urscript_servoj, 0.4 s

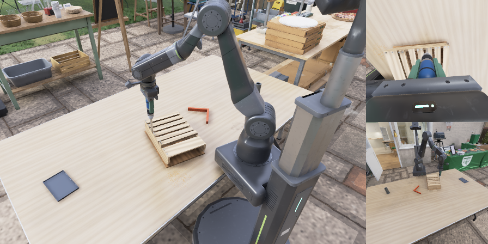R joints -48 36 85 1 59 -42, 441 326 980, -1 1 -100, 100 -2 -1, 32. Torso joints 473. Base. Camera -498 633 1645, 71 -36 -61, -46 -89 0
servoj([-0.8299, 0.6274, 1.4759, 0.0137, 1.0338, -0.7326])
rq_move(181)
set_torso([0.473])
set_base([0.000, 0.000, 0.0000])

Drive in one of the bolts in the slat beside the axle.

servoj([-0.8307, 0.6326, 1.4818, 0.0114, 1.0229, -0.7306])
rq_move(255)
